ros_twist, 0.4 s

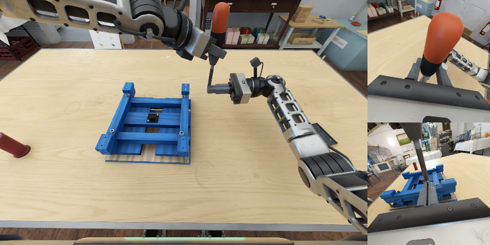R 514 -94 132, 1 100 -6, 100 -1 0, 2. L 517 -91 264, 42 -76 -49, -87 -49 1, 36. Base. Head 0 52. Camera 115 0 453, 61 0 -79, 0 -100 0

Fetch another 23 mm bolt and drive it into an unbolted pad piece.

right_twist: {linear: {x: 0.001, y: 0.000, z: 0.002}, angular: {x: 0.00, y: 0.00, z: 0.00}}
right_gripper: {position: 0.000}
left_twist: {linear: {x: 0.002, y: 0.004, z: -0.011}, angular: {x: 0.00, y: 0.00, z: 0.00}}
left_gripper: {position: 0.026}
cmd_vel: {linear: {x: 0.000, y: 0.000}, angular: {z: 0.000}}
head: {pan: 0.00, tilt: 0.00}
